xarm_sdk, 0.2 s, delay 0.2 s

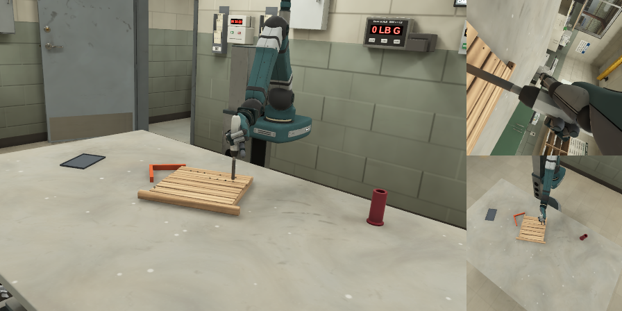R 217 -618 161, -34 -87 -36, 91 -39 9, 0, tips 64 96 78, 21 32 68, 5 34 62. Base. Camera 977 -1580 501, -57 77 -29, 79 60 6
arm.set_servo_cartesian([217.3, -618.0, 161.2, 165.4, 68.2, 53.1])
arm.set_gripper_position(0)
arm.move_thumb(64.1, 96.3, 78.4)
arm.move_index(21.4, 31.8, 68.4)
arm.move_middle(4.7, 33.9, 62.1)
base.move(0.0, 0.0, 0.0)

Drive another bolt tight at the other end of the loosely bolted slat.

arm.set_servo_cartesian([217.3, -618.3, 171.0, 165.5, 68.1, 53.2])
arm.move_thumb(64.2, 95.4, 79.5)
arm.move_index(22.1, 34.0, 63.0)
arm.move_middle(4.9, 38.4, 54.3)
